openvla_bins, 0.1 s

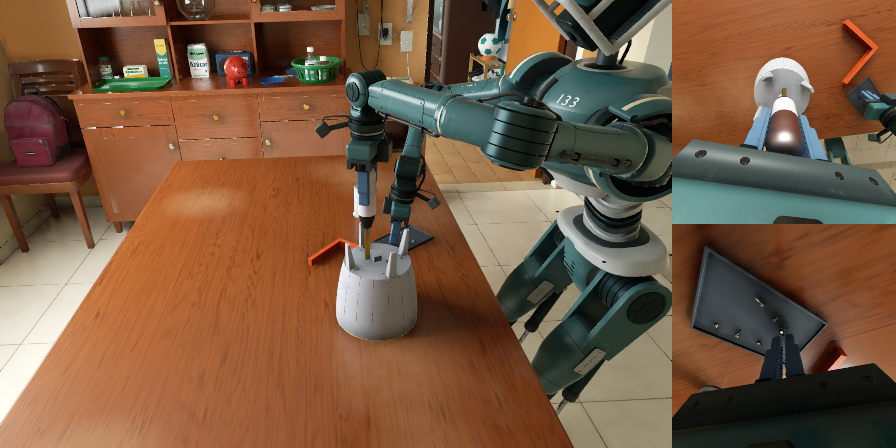R 159 38 1366, -12 86 49, -11 48 -87, 6. L 63 -58 986, 4 88 48, 35 -46 82, 36. Base. Camera 716, -3 -88 -48

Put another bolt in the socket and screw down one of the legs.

128 129 129 128 128 128 18 128 128 128 128 128 128 1 128 128 128
